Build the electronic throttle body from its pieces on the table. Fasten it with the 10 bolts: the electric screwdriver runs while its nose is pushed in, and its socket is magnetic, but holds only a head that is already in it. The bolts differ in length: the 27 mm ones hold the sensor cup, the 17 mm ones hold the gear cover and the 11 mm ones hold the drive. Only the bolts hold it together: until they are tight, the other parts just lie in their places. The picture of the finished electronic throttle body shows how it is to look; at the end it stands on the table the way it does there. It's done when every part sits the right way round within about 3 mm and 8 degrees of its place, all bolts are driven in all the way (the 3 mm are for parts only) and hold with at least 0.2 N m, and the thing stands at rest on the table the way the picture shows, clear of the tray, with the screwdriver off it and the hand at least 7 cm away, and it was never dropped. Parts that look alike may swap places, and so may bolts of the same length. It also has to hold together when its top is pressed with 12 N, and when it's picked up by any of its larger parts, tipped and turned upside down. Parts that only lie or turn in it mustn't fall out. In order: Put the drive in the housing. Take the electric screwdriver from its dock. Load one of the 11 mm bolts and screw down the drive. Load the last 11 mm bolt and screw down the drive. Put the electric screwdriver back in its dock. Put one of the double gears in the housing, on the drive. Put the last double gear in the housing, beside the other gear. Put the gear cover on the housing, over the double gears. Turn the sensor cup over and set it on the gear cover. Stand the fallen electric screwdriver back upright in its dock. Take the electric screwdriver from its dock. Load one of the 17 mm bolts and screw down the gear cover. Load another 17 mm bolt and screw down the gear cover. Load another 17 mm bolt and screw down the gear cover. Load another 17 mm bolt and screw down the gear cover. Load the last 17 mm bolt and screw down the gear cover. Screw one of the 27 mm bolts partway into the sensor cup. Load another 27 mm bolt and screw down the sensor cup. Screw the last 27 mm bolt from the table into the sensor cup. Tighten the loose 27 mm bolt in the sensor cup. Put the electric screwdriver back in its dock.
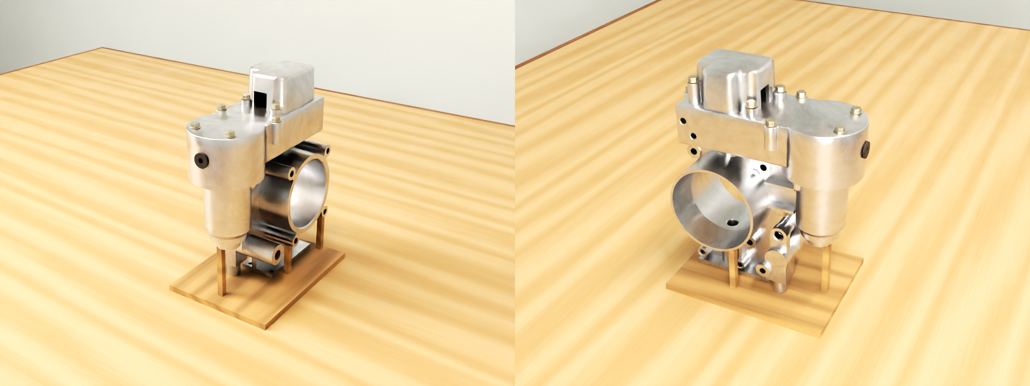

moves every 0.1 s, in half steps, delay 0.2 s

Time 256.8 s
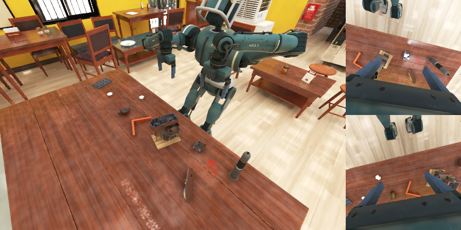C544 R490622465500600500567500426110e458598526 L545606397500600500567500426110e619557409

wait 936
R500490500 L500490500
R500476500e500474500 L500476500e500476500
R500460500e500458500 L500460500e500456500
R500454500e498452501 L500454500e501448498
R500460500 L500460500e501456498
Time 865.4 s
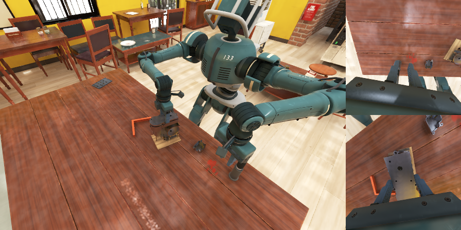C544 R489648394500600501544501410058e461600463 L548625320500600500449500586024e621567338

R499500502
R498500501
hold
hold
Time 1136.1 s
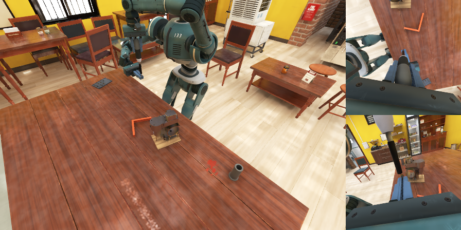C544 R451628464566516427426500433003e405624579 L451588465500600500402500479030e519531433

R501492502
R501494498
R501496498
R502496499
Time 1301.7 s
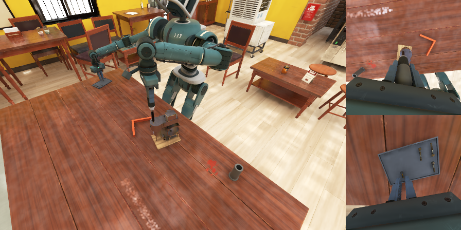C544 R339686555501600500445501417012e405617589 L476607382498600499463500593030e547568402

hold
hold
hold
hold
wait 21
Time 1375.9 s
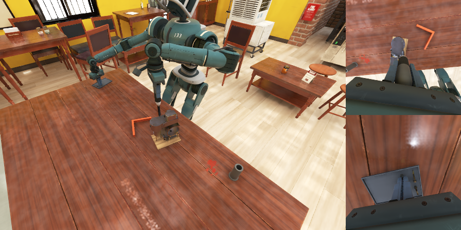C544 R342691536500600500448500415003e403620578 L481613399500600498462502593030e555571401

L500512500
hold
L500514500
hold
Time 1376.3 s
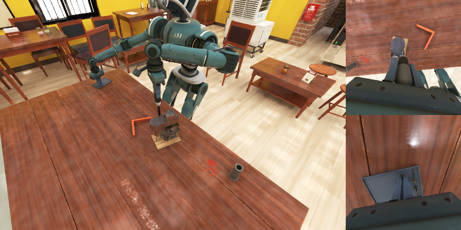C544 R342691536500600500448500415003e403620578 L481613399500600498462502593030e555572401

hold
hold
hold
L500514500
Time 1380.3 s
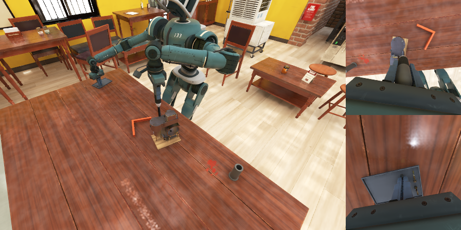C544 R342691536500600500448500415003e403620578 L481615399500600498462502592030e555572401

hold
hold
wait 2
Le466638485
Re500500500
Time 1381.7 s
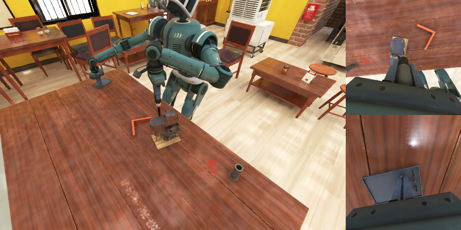C544 R342691536500600500448500415003e403620578 L481615399500600498462502593030e551588399

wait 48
R499498498 L500510500
R499492498 L500508500
R501482498 L500502500
R502474499 L501492502e502488499
R510466493497500497500e498488515 L501478502e502474501
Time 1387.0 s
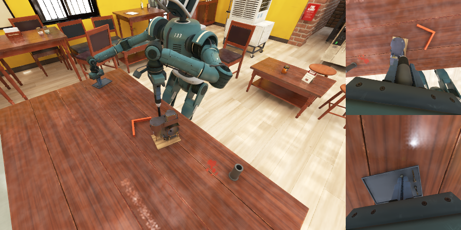C544 R342690536500600500448500415003e403620578 L481615399500600498462501593030e551588399

R523460485494502493500 L501460502e501464502
R543458475488504489500 L498442509502496499500e492456502
R558456464485504484500 L493436517500490500500e491446505
R574460453482504480500 L486444529498482501500e488442508
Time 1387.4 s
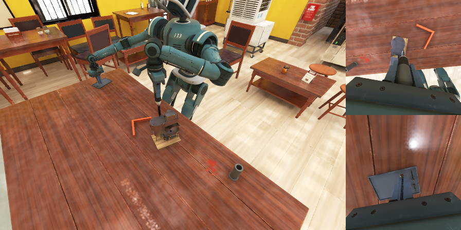C544 R344683534502600498447499415003e402618581 L481611399500600499462501593030e551584400

R585464448479506477500 L478452544498474501500e480444510
R590462444476508476500 L468460562500462500500e475438514
R591464442474506474500 L461472580500452500500e470430519
R590464438476506474500 L460480589500446500500e463436522
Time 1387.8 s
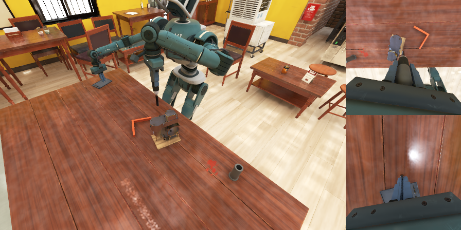C544 R359674525515598484444495417003e404617587 L478599405500600499451501587030e548572401

R587464436476506474500 L460480591500444500500
R587462436476506474500 L457482594500442500500
R586462439475506472500 L453482595501442502500
R588460438477506471500 L454484597499442502500e440456537
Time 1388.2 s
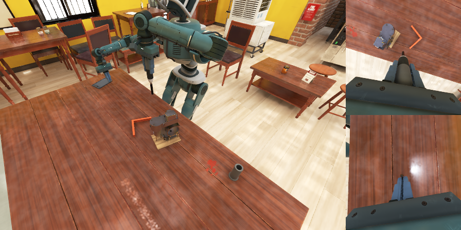C544 R378666512530589467439491421003e406618591 L470594423501600499422501562030e540559405

R592460437477506473500 L458486596500442500500
R592460439477504473500 L459486594500442500500
R590462444475504472500 L459484587501444502500
R588462445477504471500 L463484578501452502500
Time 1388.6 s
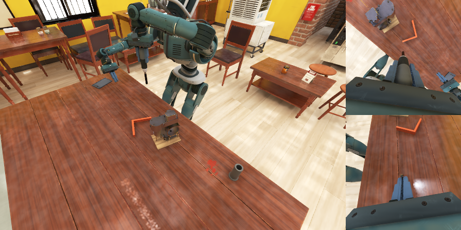C544 R397658499545575451433491426003e408622592 L460591444501600498403501524030e527550413

R585460443477504473500 L467486564500460500500
R586460439477504473500 L476490547500470500500
R584460439477504473500 L486494529501482502500
R584456439479504473500 L492496515501490502500
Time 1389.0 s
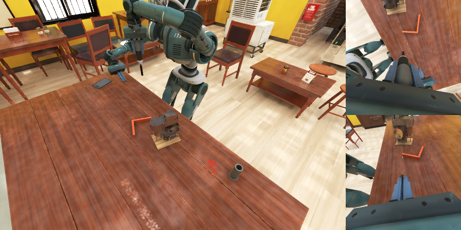C544 R417649486556555438430493429003e411628590 L452588461501600498401501488030e516543423

R586454439479502473500 L497498505
R581456444479502473500
R576458452480502475500
R563464460484502480500
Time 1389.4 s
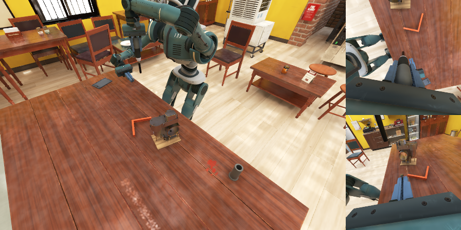C544 R435640473563533430427496432003e415637584 L450587465500600499402500479030e513542426

R551470468487502483500
R535480477490500488500
R519486488
R507492494499500498500
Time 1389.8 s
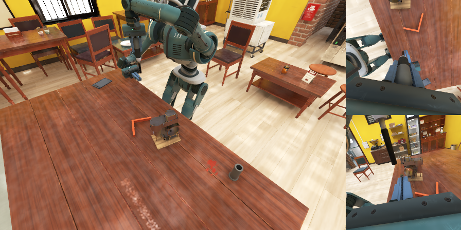C544 R449632464566513426426500433003e420644577 L450587465500600499402500479030e513542426

Re507504496
hold
hold
hold
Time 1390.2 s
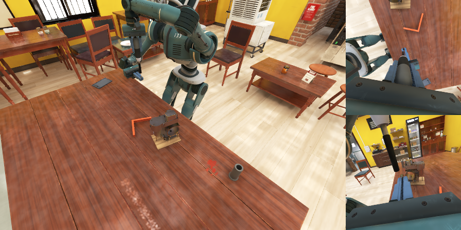C544 R451630462567510426426500433003e422646575 L450587465500600499402500479030e513541425

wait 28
R501498502
R499494504
R500492506
R500490508
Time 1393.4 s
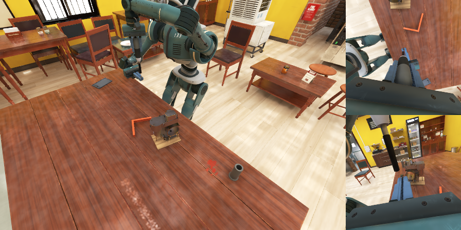C544 R451630462567510426426500433003e422646575 L450587465500600499402500479030e513541425

R498490509
R498490509
R498490509
R500490506
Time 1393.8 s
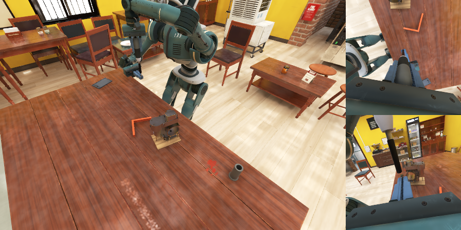C544 R451628464567510426426500433003e421645576 L450587465500600499402500479030e513541425

R501492502
R499492498
R499494496
R501496498
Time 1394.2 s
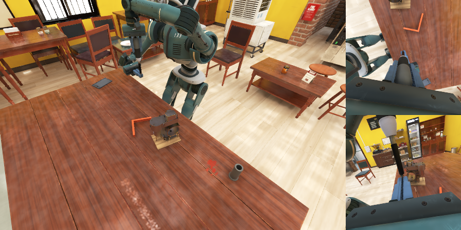C544 R451626465567510426426500433003e421644577 L450587465500600499402500479030e513541425

R504498501
R503496503
R499498504
R497496503
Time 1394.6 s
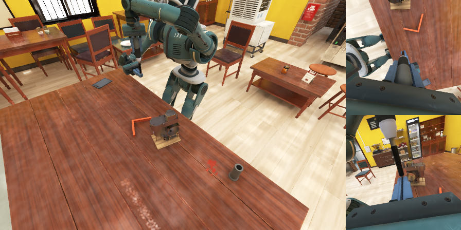C544 R451625465567510426426500433003e420644576 L450587465501600498402501479030e513541426

R496496499
R499496496 L499500498498508501500
R503496495 L500502500498524499500
L500502500499542498500
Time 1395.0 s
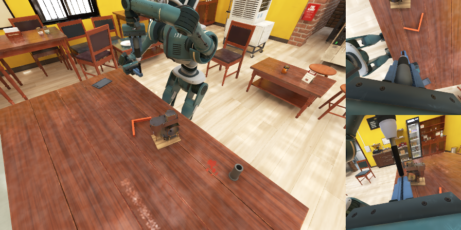C544 R451625465567511426426500433003e420644577 L450587465500600499402500479030e513541425

R501500502 L498498501500560500500
L498500501502576499500
R501500502 L496500501500586500500
L496500501500592500500
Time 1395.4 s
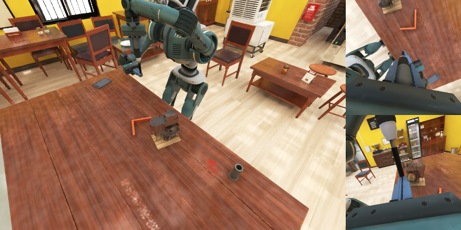C544 R451625465567510426426500433000e420644576 L450587465500600498400501508030e512544425

L496498501501594502500
L502498499500464500500
hold
hold
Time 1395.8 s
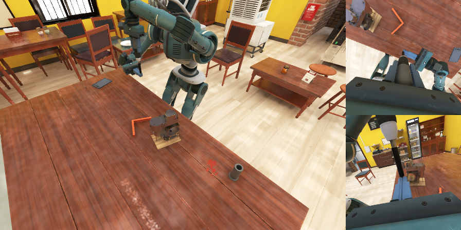C544 R451625465566510426426500433001e420644577 L449587465500600499427501568030e509549422

hold
hold
hold
hold
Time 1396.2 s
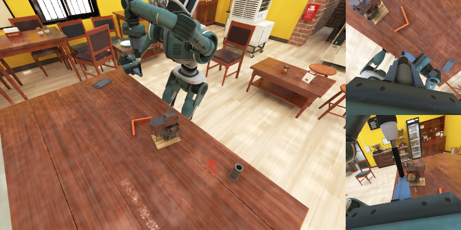C544 R451625465567510426426500433000e420644577 L450587465500600499409501540030e510547423

hold
hold
hold
hold
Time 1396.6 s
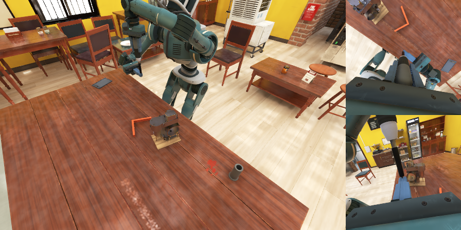C544 R451625465567510426426500433000e420644577 L450587465501600499409501540030e510547423

hold
hold
hold
hold
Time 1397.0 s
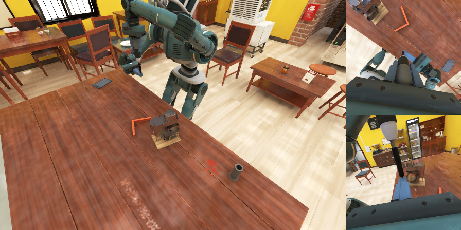C544 R451625465567510426426500433000e420644577 L450587465500600499409501541030e510547423

hold
hold
hold
hold
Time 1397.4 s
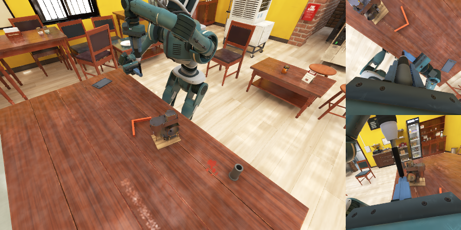C544 R451625465567510426426500433000e420644576 L450587465501600499409501541030e510547423

hold
hold
hold
hold
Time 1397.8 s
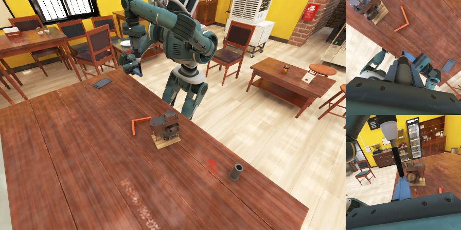C544 R451625465567510426426500433000e420644577 L450587465501600499409501541030e510547423

hold
hold
hold
hold
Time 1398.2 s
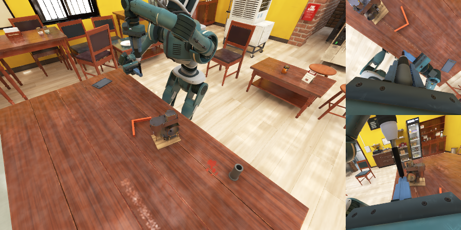C544 R451625465567510426426500433000e420644577 L450587465500600499409501541030e510547423

hold
hold
hold
hold
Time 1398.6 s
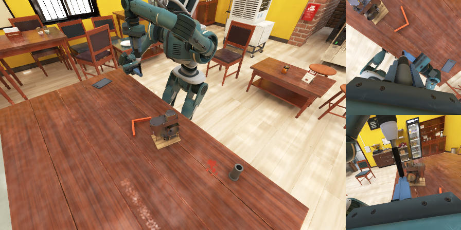C544 R451625465567510426426500433000e420644577 L450587465500600499409501541030e510547423

hold
hold
hold
hold
